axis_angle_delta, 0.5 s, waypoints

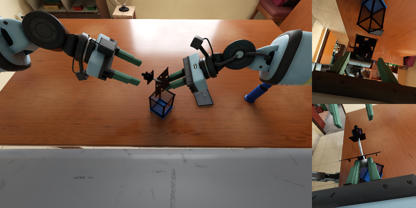R 458 -37 945, 0 84 -55, 100 0 0, 19. L 456 59 1005, 0 -84 -54, 100 0 0, 69. Base. Head 0 60. Camera 186 0 1278, 50 0 -87, 0 -100 0

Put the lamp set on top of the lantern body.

right position: 0.0 0.0 0.0; gripper: 0.9
left position: 0.1 -3.7 -2.7; rotation: 0.09 -0.95 -0.29 0.5; gripper: 4.6
base: 0.0 0.0 0.0
head: -0.1 -0.2
